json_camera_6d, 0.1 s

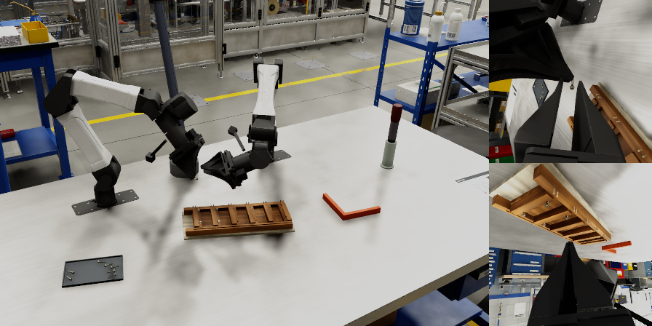R -160 38 1503, 58 80 13, 26 -33 91, 2. L -116 15 1508, -92 39 10, 34 61 72, 18. Camera 873, 2 -88 -48
{"right": {"position": [-0.160, 0.038, 1.503], "rotation": [-0.771, 0.494, 0.402, 0.259, -0.333, 0.907], "gripper": 0.002}, "left": {"position": [-0.116, 0.015, 1.508], "rotation": [-0.212, -0.692, 0.690, 0.338, 0.611, 0.716], "gripper": 0.018}}

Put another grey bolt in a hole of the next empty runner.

{"right": {"position": [-0.163, 0.021, 1.526], "rotation": [-0.765, 0.527, 0.371, 0.210, -0.341, 0.917], "gripper": 0.000}, "left": {"position": [-0.125, 0.015, 1.507], "rotation": [-0.214, -0.700, 0.681, 0.320, 0.608, 0.726], "gripper": 0.015}}
